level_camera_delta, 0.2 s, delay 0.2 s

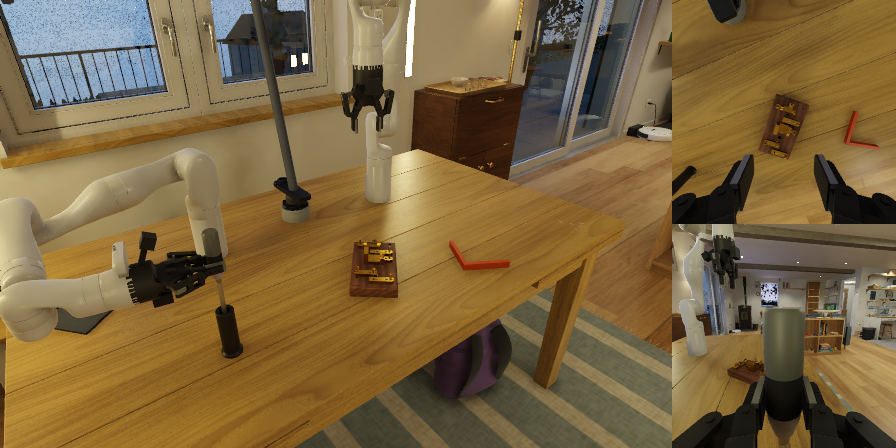R -259 455 685, 91 0 42, 42 -1 -91, 31. L 73 295 1086, -1 100 -2, 97 1 23, 56. Camera 687, -1 48 88, 100 3 0

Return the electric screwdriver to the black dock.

R499548499500500500490 L500500500
